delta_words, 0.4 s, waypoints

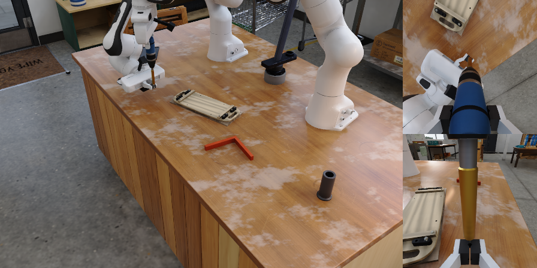R -221 822 1423, 68 14 -72, -73 0 -68, 1. L -214 624 1416, 3 100 0, -13 0 -99, 36. Camera 917, -1 60 80, 100 2 0

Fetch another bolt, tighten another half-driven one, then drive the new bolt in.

R up 1 tipaway 0 close 1 L left 1 down 2 near 1 cw 26 close 36
